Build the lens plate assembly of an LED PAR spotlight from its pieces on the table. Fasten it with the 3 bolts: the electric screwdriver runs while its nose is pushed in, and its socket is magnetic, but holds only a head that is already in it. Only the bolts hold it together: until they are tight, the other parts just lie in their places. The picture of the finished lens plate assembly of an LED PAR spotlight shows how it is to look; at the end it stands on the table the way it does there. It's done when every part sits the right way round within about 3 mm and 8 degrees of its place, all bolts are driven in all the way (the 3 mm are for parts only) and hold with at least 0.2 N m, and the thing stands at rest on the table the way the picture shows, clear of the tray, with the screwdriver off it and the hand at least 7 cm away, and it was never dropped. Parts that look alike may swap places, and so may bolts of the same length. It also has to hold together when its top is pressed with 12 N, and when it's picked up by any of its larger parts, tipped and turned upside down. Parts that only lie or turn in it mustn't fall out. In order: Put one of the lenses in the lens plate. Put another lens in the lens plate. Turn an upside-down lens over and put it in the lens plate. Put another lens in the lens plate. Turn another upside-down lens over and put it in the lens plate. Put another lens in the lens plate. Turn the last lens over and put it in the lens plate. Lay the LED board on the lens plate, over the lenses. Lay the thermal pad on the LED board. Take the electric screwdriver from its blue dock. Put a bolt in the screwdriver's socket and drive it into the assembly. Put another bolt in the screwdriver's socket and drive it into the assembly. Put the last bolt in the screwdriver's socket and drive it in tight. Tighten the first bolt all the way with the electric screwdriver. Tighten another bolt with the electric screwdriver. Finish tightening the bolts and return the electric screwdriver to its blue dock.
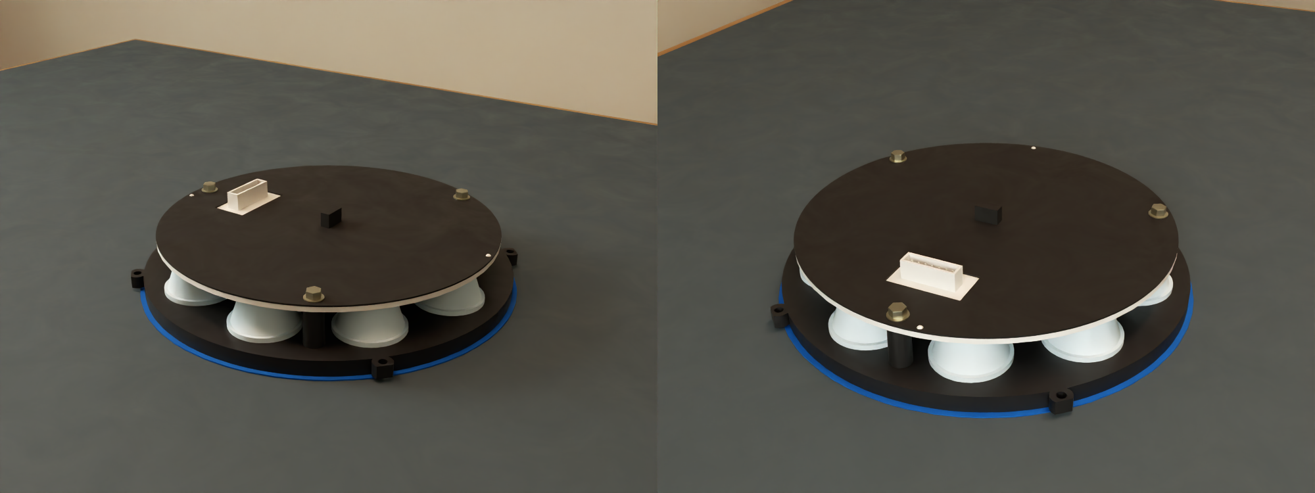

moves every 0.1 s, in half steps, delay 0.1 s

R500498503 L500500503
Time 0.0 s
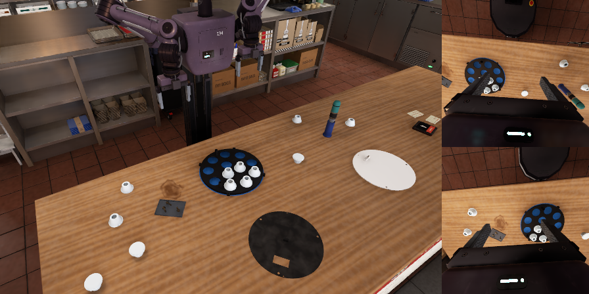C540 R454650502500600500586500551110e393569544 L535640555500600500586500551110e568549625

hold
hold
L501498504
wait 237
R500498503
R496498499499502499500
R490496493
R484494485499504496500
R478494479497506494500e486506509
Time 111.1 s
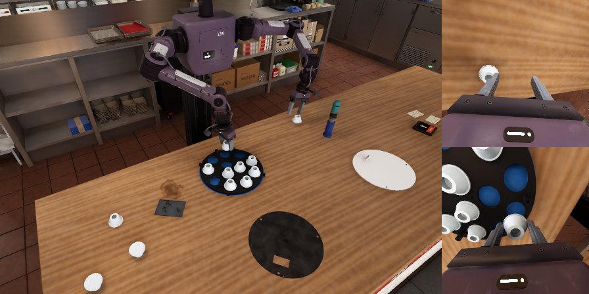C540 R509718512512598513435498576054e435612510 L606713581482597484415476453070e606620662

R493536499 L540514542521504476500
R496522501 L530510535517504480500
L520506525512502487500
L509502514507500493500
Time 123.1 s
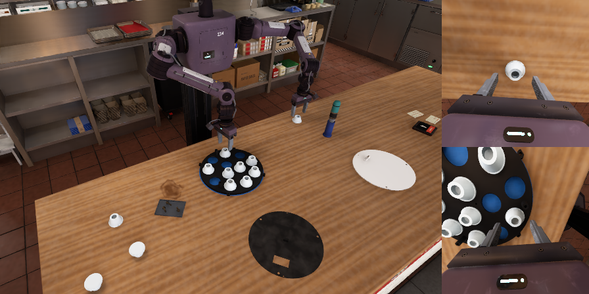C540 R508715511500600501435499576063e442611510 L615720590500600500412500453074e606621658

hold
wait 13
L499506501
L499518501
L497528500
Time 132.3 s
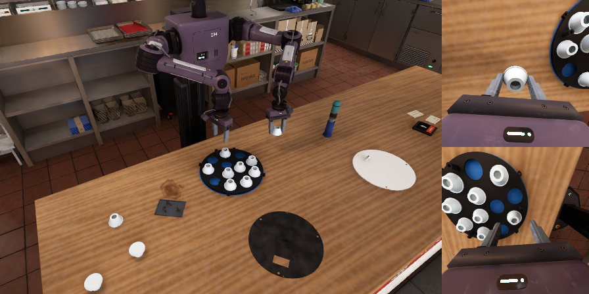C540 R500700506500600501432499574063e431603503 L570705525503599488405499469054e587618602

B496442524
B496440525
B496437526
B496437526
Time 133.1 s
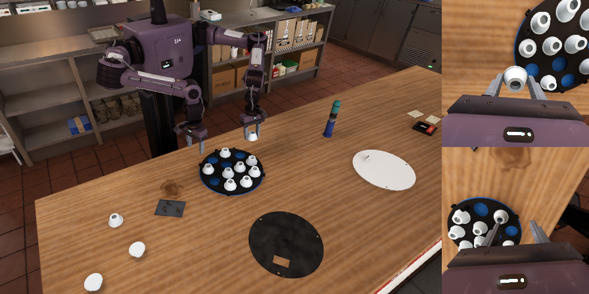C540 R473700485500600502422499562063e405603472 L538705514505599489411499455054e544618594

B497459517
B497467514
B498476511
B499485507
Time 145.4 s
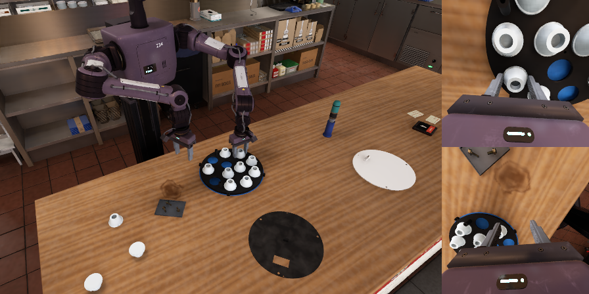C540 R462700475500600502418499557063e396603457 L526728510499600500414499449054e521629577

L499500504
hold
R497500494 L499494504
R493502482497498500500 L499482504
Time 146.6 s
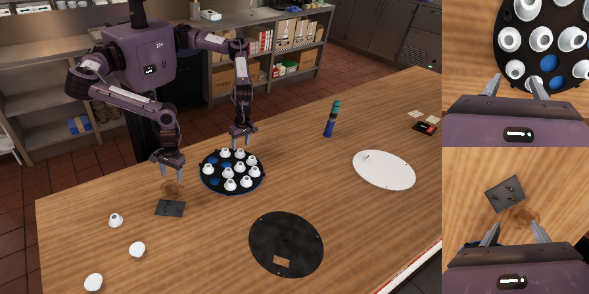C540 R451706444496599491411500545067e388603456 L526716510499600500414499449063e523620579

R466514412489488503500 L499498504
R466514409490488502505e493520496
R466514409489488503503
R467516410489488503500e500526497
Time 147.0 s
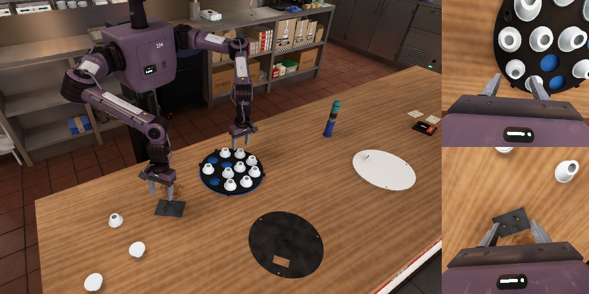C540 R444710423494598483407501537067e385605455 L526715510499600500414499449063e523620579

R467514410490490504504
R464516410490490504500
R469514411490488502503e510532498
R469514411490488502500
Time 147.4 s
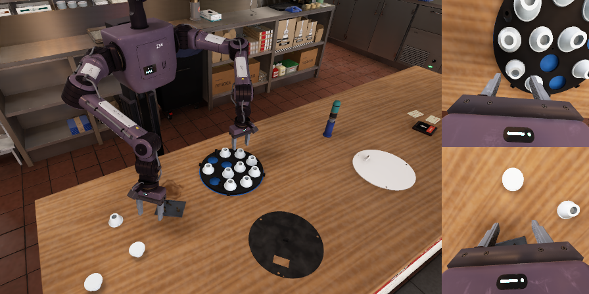C540 R436714402493597476404500529072e385610454 L526715510499600500414499449063e523620579

R466514414489490503500
R470512421489490503500
R479506435492490503500e527540507
R486504456493494502500 L500498503
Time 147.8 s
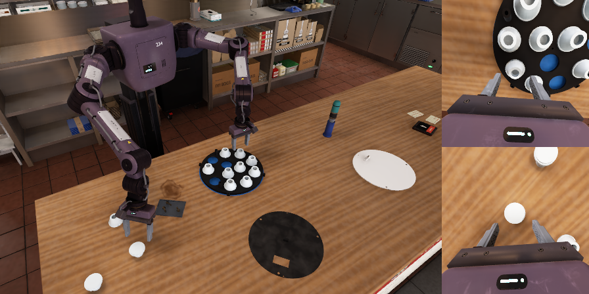C540 R429717383493595469402500521073e388616455 L526715510499600501414499449063e522619579

R491502478496496501500
R496496493
hold
hold
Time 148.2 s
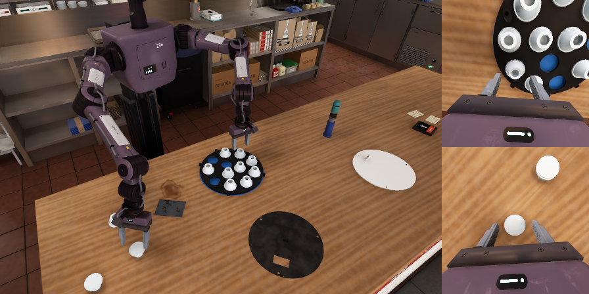C540 R428718378493594467402499518073e390620455 L526715510499600500414499449063e523620579

hold
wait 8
R499504504
R500520503
R501530504500500497500
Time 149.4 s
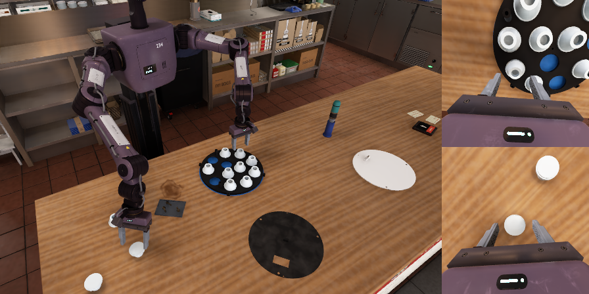C540 R428718378493594467402499518073e390620455 L526715510499600501414499449063e523620579

R503532506
R501524504
R501516504
R500508506
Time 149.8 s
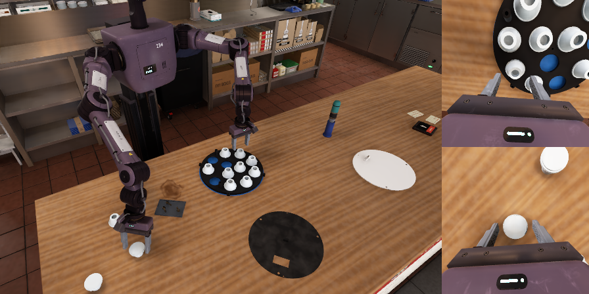C540 R429725378494594467402500518073e393625456 L526715510499600501414499449063e523620579

hold
hold
R497496503500500500473
hold
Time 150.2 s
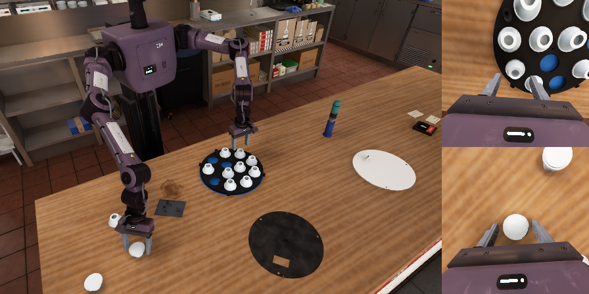C540 R429727378494594467402500518073e394627457 L526715510499600501414499449063e523620579

hold
hold
hold
hold
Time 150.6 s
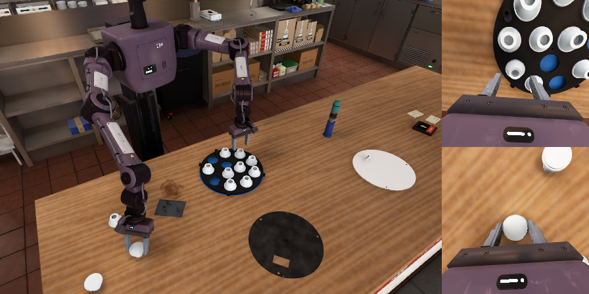C540 R429727378494594467402500518054e394627457 L526715510499600501414499449063e523620579

hold
hold
R499496507500500500490
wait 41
R499492504 L497498503
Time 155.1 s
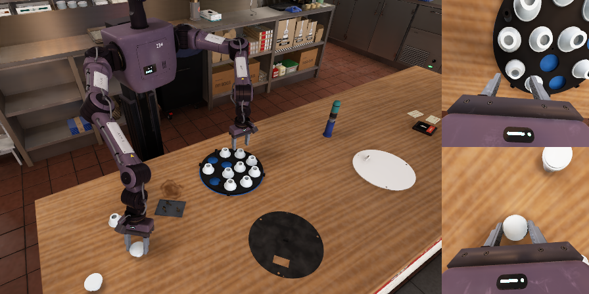C540 R429727378494594467402500518054e394627457 L526715510499600501414499449063e523620579

R497478506 L493494499494500503500
R499460510 L487492493490502507504
R506440523506500494500 L477488489483504512500
R513434538511500488500 L469486484478504515500
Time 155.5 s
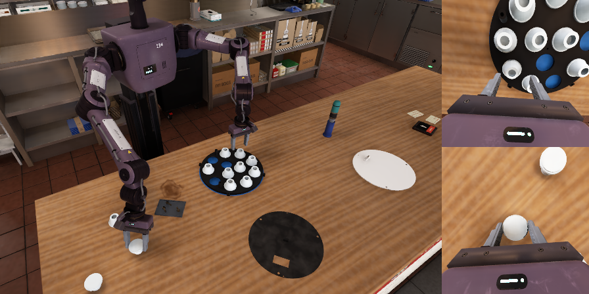C540 R429721379495594467402501518054e391623456 L524714508495600495413494450063e523620581

R522448558519500483500 L466484481475504517500
R530466573525500477500 L464480479473506519500
R534476580526500475500 L463480478471506519500
R534478580526500475500 L461480477471506519500
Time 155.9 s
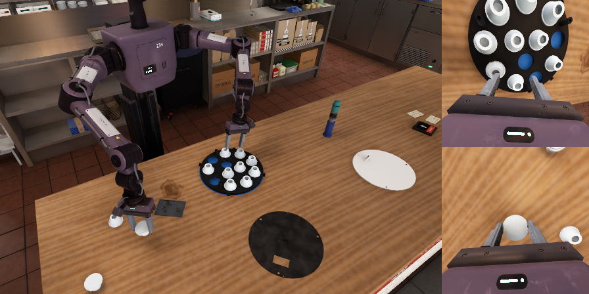C540 R435711392509598481403512519054e380615454 L516711503482596477414473457067e526622590

R534478580526500475500 L463478478472506520500
R535478579526500475500 L463478478472504520500
R534480580526500475500 L463478478471504519500
R533482579526500475500 L464478479471506519504
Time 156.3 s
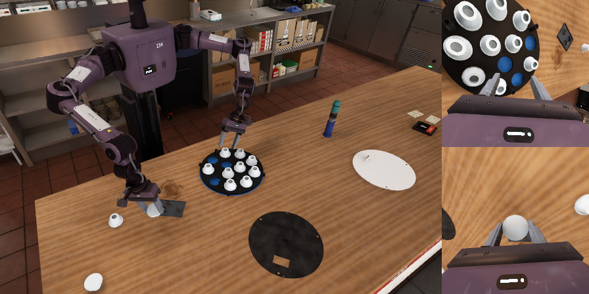C540 R443707409527596500406526523054e370615454 L508706498467585459418453468067e527626599

R533482579526500473500 L464476479472506520500
R535478579526500473500e473508505 L464476479472506520500
R534478577526500475500 L464476479472506517500
R534478577526500475500 L464476479472504517505
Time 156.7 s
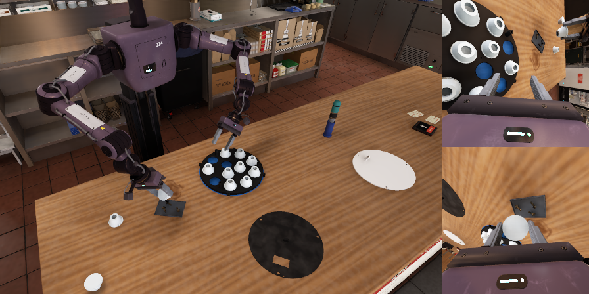C540 R450702425545587518413539529054e361617455 L500701493453569444425436484070e527630604

R534478577526500475500 L463478481472504520500
R535472576525498474500 L464474482472506520500
R533474576525498474500 L466474484471506519500
R533474576525500474500 L464474482471504519500
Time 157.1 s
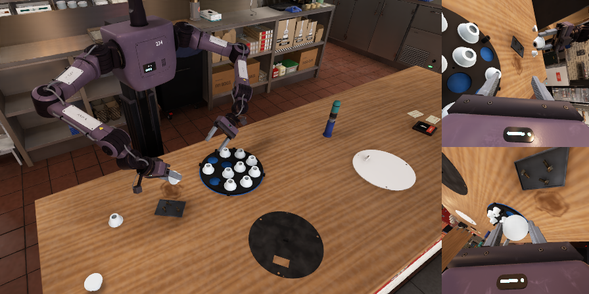C540 R458697441560572534421548537054e355620456 L492696488442548434435424501072e525636607

R533472576525500474500 L464474482473504519503
R531472574526500475500 L466474484473506519500
R530474573526500475500 L467474482471506519497
R530476570525500474500 L469476484471504519500e486544486
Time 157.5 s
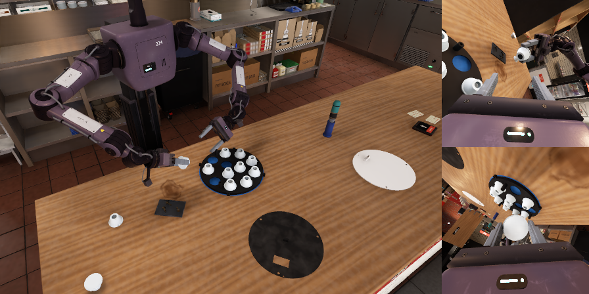C540 R465692458572552546430554548054e350624459 L485691484434525429447418521075e522643607

R528476566524500476500e497522503 L471478486475504517500
R522478558519500480500 L474480489480504515500
R516480541514500486500 L481482493485502510500
R508490527508500491500 L487490499490502507500
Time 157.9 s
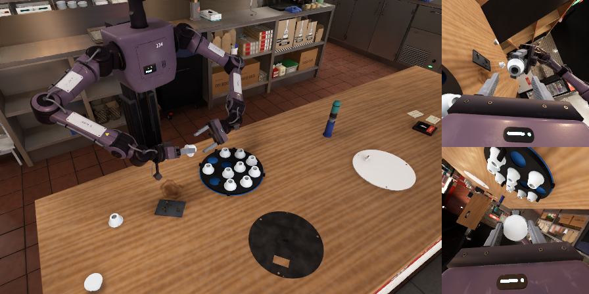C540 R471687471579532553439556557054e349629460 L479686480430504428458417536072e519651605

R503494514504500496500
hold
hold
hold
hold
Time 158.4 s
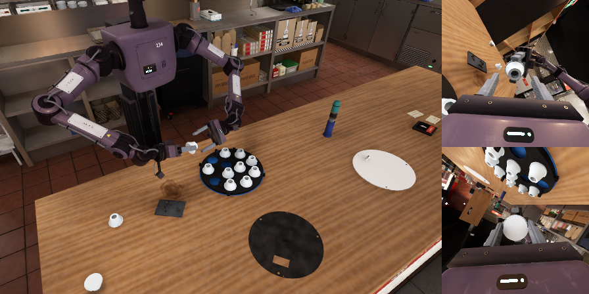C540 R472686473580528554441556558054e349630460 L478685480430500429460417539072e518653604

L500498503
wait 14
L493498496
L486498486499498499500
L477500478
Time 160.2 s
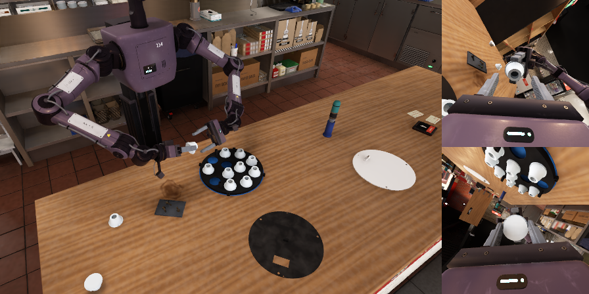C540 R472686473580528554441556558054e349630460 L477685479430500429460417539072e518653603

L473500474500498500500
L476498476
L483498483
L487498490
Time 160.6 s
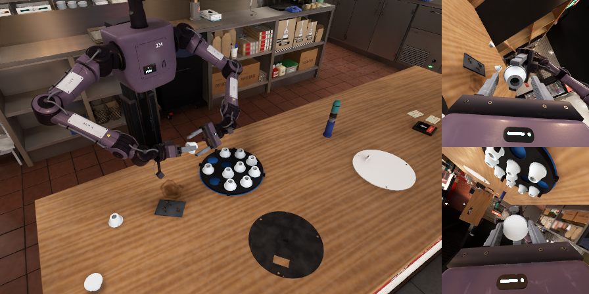C540 R472686473580528554441556558054e349630460 L472686473431500428459417539072e516655599

L491498495
L496500499
hold
hold
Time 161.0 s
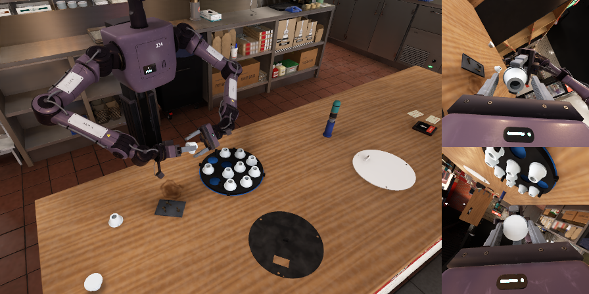C540 R472686473580528554441556558054e349630460 L470686472431500428459417539072e516655597

L500498503500500500474
hold
hold
hold
hold
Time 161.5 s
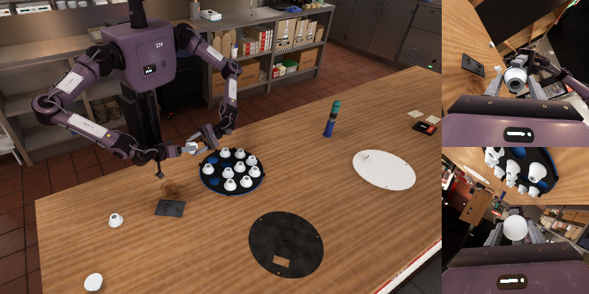C540 R472687473580528554441556558054e349630460 L470686472431500428459417539054e516655597

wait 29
R499498504500500500516
hold
hold
hold
hold
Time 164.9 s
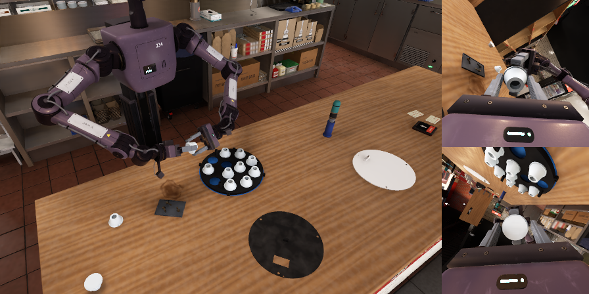C540 R472686473580528554441556558070e349630460 L470686472431500428459417539054e516655597

hold
R496498499 L501498504
R488498489 L509498511
R474500475 L515498520
R455500457499500501500 L519504527504500493500
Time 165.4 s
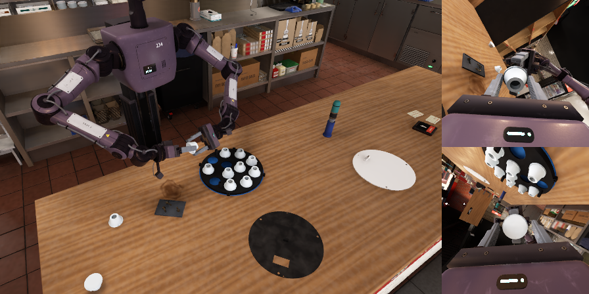C540 R471686472580528554441556558070e348630460 L471686472431500428459417539054e516655597

R442504444494500506500 L519512527511500486500
R435514440489500514500 L516518524517502480500
R432526443483498523500 L513522521519502474500
R435530449481498529500 L512524520521502473500
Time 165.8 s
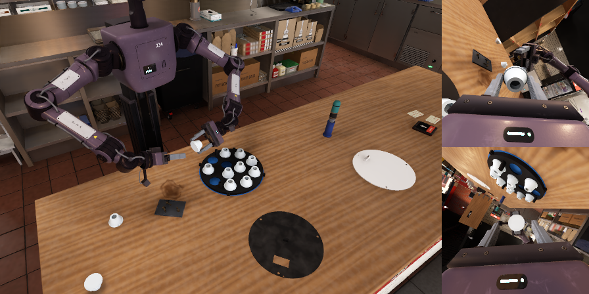C540 R459688460578534552438555556070e343626462 L475689477431513429452419533054e519650601

R441530454479500530500 L513526521521502473500
R441530457478500532500 L513526521521502473500
R440530456478498532500 L512524522522502471500
R440530456479498530500 L512524522522502471500
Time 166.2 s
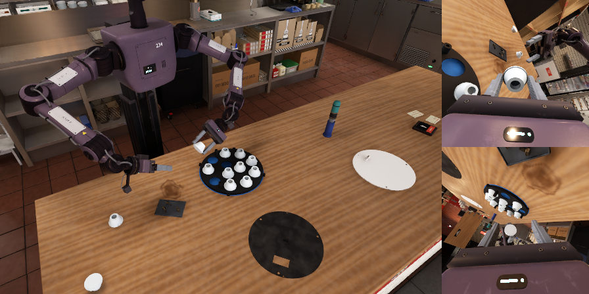C540 R445695449568558546427548548070e341621462 L478694481436537433435427521054e523642601

R440530456479498530500 L516524521522502471500
R440530456478498532500e514486491 L515524522522504471500
R441528454478498532500 L515522522521502473500e505468474
R438524452478500532500e517492491 L513522524521502473500
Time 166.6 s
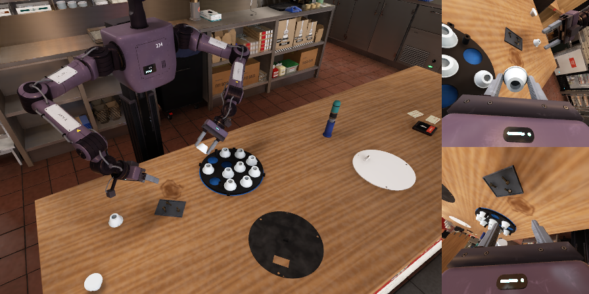C540 R431702438551578536416537541070e342619461 L481700485445561443421440511054e526635598

R437526453478500532500 L515520522522502471500
R436530455478498532500 L515524525522502471500
R438526452478498529500 L516520524521502473500
R437526453479500530500 L516522524522502471500
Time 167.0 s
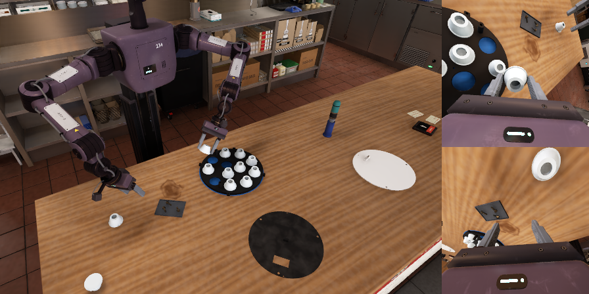C540 R417708427531592522409522535070e344617460 L484705490460580455410457504054e526629593

R438524454478500532500 L517520522522502471500
R443522459478500529500 L519520524522502471500
R448520464482498524500 L517522525521502473500
R461514474488500519500 L516524527521502473500
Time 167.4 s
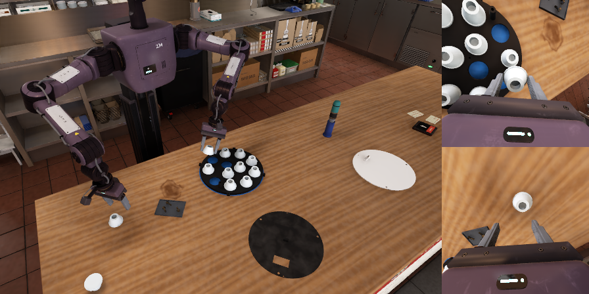C540 R404714417510599507406507533070e346617459 L488711495478593470403477500054e524624584

R477508483492500511500 L516526524521502473500
R491502495494500506500 L515536520518502478500
L509546517512500484500
L504542510507500490500
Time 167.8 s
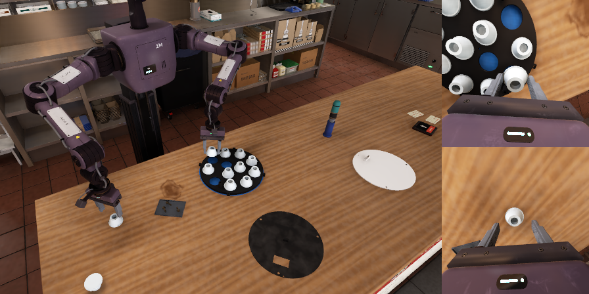C540 R398717412500600501405500532070e348618458 L492717499496599485400496499054e520622574

L500532506
L500516503
hold
hold
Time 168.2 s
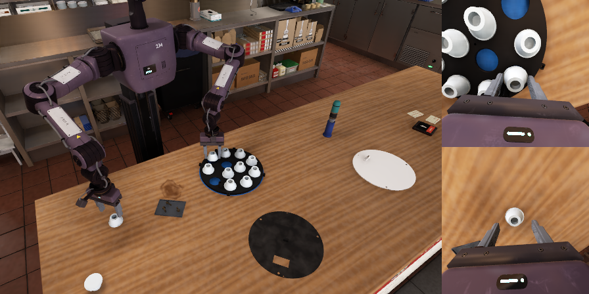C540 R398717412500600500405500532070e348618458 L492725500501599488400501499054e518625571

hold
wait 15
L500502503499500501500
L501508501497500500500
L501510501497500500500
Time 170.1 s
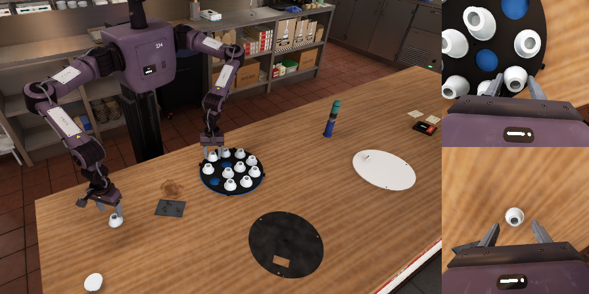C540 R398717412500600500405500532070e348618458 L492725500500599487400500499054e518626571

L500508503
L500504506
R497498503 L500500508
L499502507504500501500
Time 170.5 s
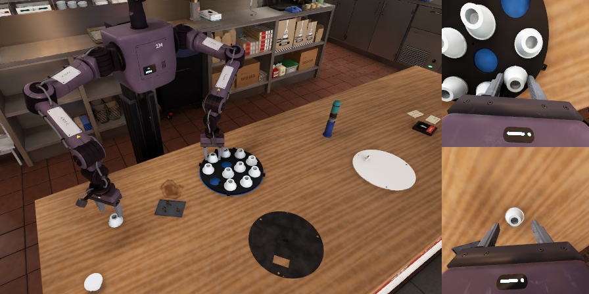C540 R398717412500600500405500532070e348618458 L493727500500599487400500499054e518627572

L500502506513500501500
L500504506517500500500
L500504506517500500500
L500502506513500498500
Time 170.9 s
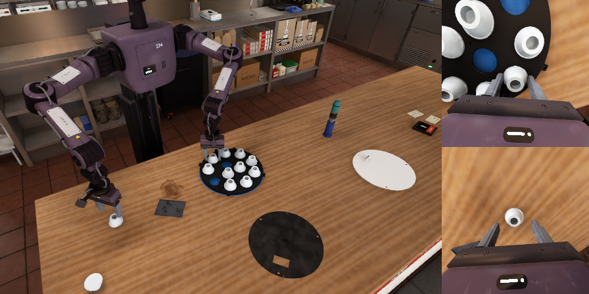C540 R398717412500600500405500532070e348618459 L492728500500600495400500499054e516627568

hold
hold
hold
hold
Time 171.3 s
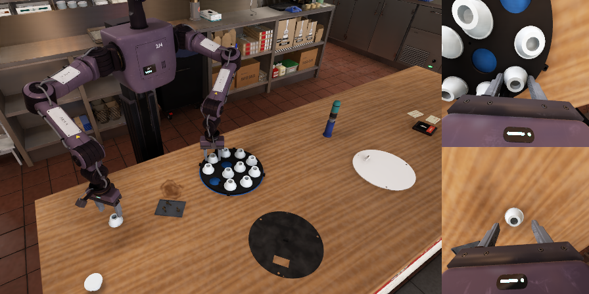C540 R398717412500600500405500532070e348618459 L492728500500600499400500499054e514627565

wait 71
L500500506501500501514
L500500506501500501509
hold
hold
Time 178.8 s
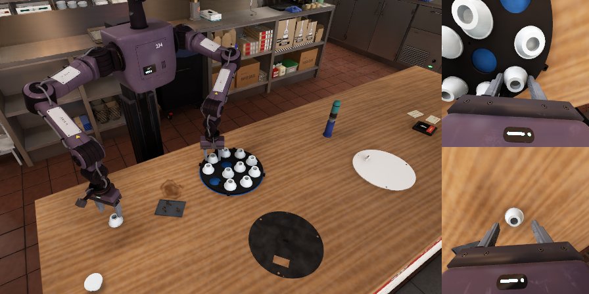C540 R398717412500600500405500532070e348618459 L492728500500600499400500499054e514627565

hold
hold
R500498503500500500505
R503502503 L499490501
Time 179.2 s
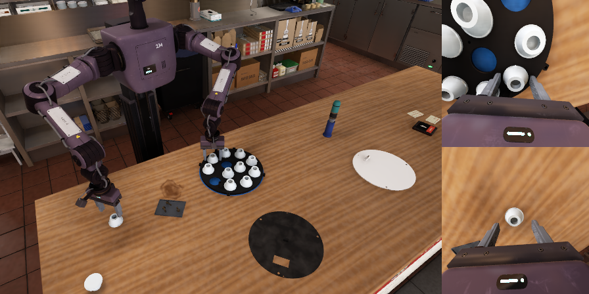C540 R398717412500600500405500532070e348618459 L493728501500600500400500499063e514627565

R504510504 L499476501
R504512504 L501460501
R501510504 L501448501
R501506504 L500450503
